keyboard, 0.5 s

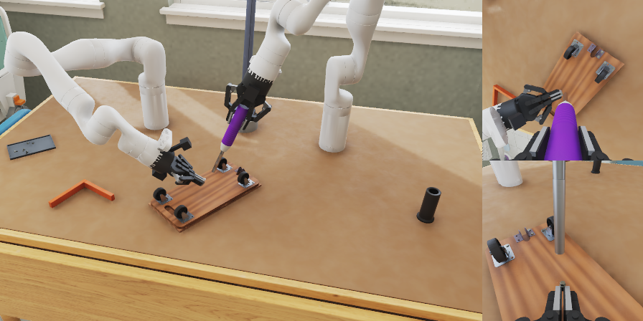R -128 803 1047, 76 65 10, 13 0 -99, 2. L -6 611 1068, -43 90 -6, 88 41 -23, 36. Camera 868, 0 57 82, 100 0 0

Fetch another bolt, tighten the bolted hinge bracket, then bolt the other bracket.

R> d2 f1 x2 L> a4 f7 s7 j2 x9
